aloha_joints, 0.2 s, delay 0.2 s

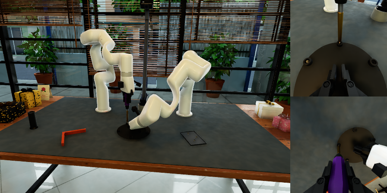R joints 55 -18 -10 142 -3 56 -87, 320 -77 189, -1 0 -100, 72 69 -1, 29. L joints -5 48 37 103 21 64 -130, 407 -20 35, -65 -46 -61, -58 82 0, 12. Camera 1378 136 528, -95 -9 -29, -10 100 2
[-0.083, 0.833, 0.650, 1.803, 0.367, 1.116, -2.271, 0.14, 0.954, -0.312, -0.176, 2.471, -0.059, 0.985, -1.511, 0.33]

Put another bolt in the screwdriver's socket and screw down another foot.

[-0.080, 0.839, 0.646, 1.810, 0.367, 1.098, -2.277, 0.13, 0.955, -0.305, -0.174, 2.467, -0.057, 0.982, -1.509, 0.00]
